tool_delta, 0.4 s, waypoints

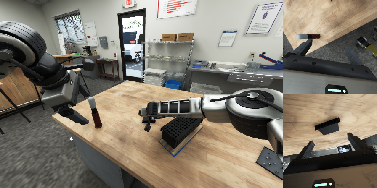R 53 400 488, -1 71 70, -100 -6 4, 108. L -197 187 274, 10 91 41, 31 36 -88, 108. Base. Camera 476, 0 45 89, 100 0 0

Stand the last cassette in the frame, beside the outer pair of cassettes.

R522500523498499489500 L500500500500500500500 B500500500
